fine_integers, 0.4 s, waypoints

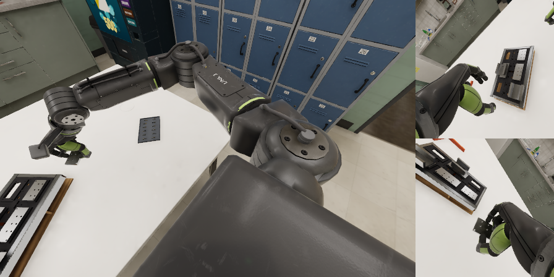R 542 -12 140, 0 0 -100, 81 59 0, 19, tips 17 24 107, 17 70 107, 6 45 62, -10 43 56, -22 42 51. L 480 329 264, 0 0 -100, -98 17 0, 58, tips 15 -10 124, 24 -83 125, 7 -83 125, -10 -41 66, -21 -39 59. Base. Head -53 53. Camera 67 -60 568, 36 -48 -80, -80 -60 0
54244,-1223,14024,-14164,-28001,48,1851,1660,2386,10688,1690,6999,10731,621,4475,6248,-1044,4318,5565,-2168,4195,5061,47982,32922,26350,20169,-24059,-24,5777,1529,-1015,12436,2394,-8305,12549,656,-8280,12508,-1035,-4065,6578,-2119,-3932,5949,0,0,0,-9248,9255

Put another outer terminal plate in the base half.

54281,-1160,14046,-14170,-28006,52,346,1768,3879,10109,1903,5652,10164,621,4477,6239,-1069,4352,5548,-2091,4112,5124,48011,32998,26351,20162,-24054,-4,5753,1537,-987,12441,2319,-8275,12554,658,-8264,12504,-1038,-4081,6561,-2119,-3919,5957,77,9446,-10,-9243,9254
